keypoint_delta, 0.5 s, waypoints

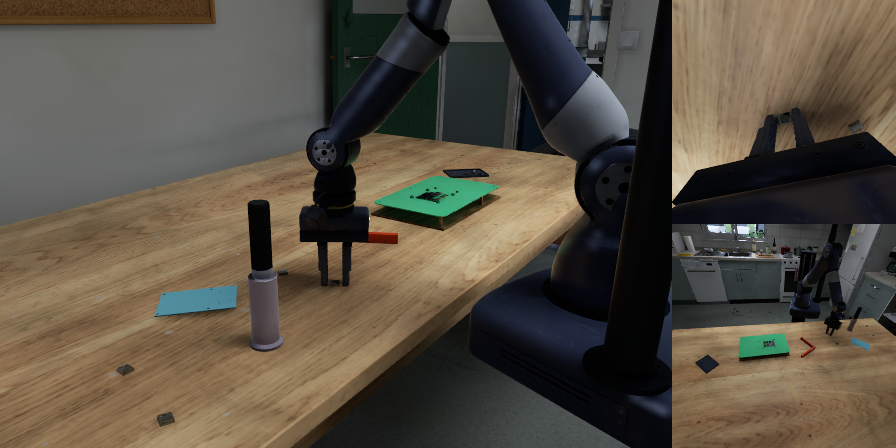R -5 404 891, 0 100 0, -100 0 4, 25. Base. Camera 417, 0 33 95, 100 1 0

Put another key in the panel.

R500497500495501500504501499
